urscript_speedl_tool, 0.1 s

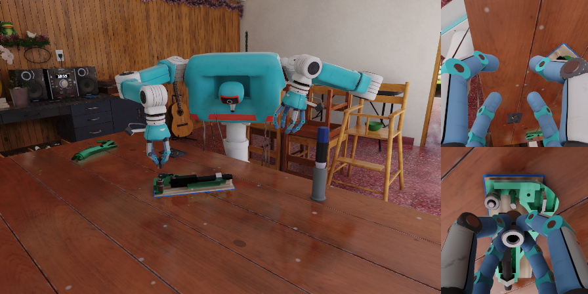R -213 344 960, 1 100 0, 57 0 82, 13, tips 0 -14 122, 12 0 123, 0 13 122, -14 0 123. L 219 257 1023, -28 96 6, 7 9 -99, 45, tips 0 29 124, 30 0 123, 0 -30 123, -29 0 123. Base. Camera 1216, -1 30 95, 100 2 0

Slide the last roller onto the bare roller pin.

speedl(in_tool([0.000, 0.000, 0.000, 0.00, 0.00, 0.00]), a=5) # right
rq_move(255) # right
set_thumb([0.000, 0.000, 0.000]) # right
set_index([0.000, 0.000, 0.000]) # right
set_middle([0.000, 0.000, 0.000]) # right
set_ring([0.000, 0.000, 0.000]) # right
speedl(in_tool([0.000, 0.000, 0.000, 0.00, 0.00, 0.00]), a=5) # left
rq_move(164) # left
set_thumb([0.000, 0.000, 0.000]) # left
set_index([0.000, 0.000, 0.000]) # left
set_middle([0.000, 0.000, 0.000]) # left
set_ring([0.000, 0.000, 0.000]) # left
set_base([0.000, 0.000, 0.00])
